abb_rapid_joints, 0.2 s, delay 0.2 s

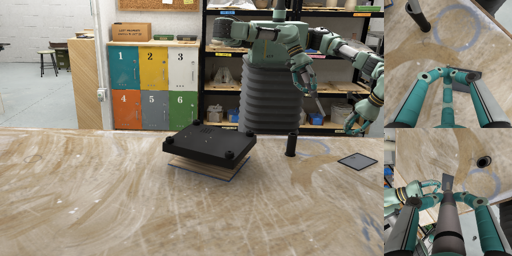R joints 102 19 -95 117 -132 77 71, 482 68 302, 40 39 -83, -87 -13 -48, 23, tips 0 -19 146, 17 10 146, -18 10 146. L joints 74 30 -72 53 -121 120 146, 568 217 149, -29 -36 -89, -93 31 18, 0, tips 0 4 145, 4 -2 145, -5 -4 147. Torso joints 389. Base. Camera 1805 -383 641, -93 -3 -38, -4 100 1
T_ROB_R: MoveAbsJ [101.7,18.7,-94.6,117.3,-132.0,77.1,70.6], vmax, fine, tool0;
T_ROB_R: g_MoveTo 23.3;
T_ROB_R: Set_thumb [0.0,-18.6,146.3];
T_ROB_R: Set_index [16.9,9.6,146.2];
T_ROB_R: Set_middle [-18.5,9.8,146.4];
T_ROB_L: MoveAbsJ [74.3,30.2,-72.3,53.4,-121.3,120.4,145.9], vmax, fine, tool0;
T_ROB_L: g_MoveTo 0.0;
T_ROB_L: Set_thumb [0.0,3.7,145.1];
T_ROB_L: Set_index [4.2,-2.1,145.1];
T_ROB_L: Set_middle [-5.3,-3.8,146.8];
Set_torso [389.3];
Set_base [0.0,0.0,0.0];

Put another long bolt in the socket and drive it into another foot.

T_ROB_R: MoveAbsJ [99.3,11.6,-95.3,113.5,-138.5,75.8,76.5], vmax, fine, tool0;
T_ROB_R: g_MoveTo 23.9;
T_ROB_R: Set_thumb [0.0,14.0,124.9];
T_ROB_R: Set_index [-20.2,-11.3,113.3];
T_ROB_R: Set_middle [20.3,-11.8,113.5];
T_ROB_L: MoveAbsJ [75.0,29.1,-73.0,51.1,-120.9,122.1,145.8], vmax, fine, tool0;
T_ROB_L: g_MoveTo 48.6;
T_ROB_L: Set_thumb [0.0,-25.4,121.8];
T_ROB_L: Set_index [-30.2,17.3,108.7];
T_ROB_L: Set_middle [32.4,18.5,106.3];
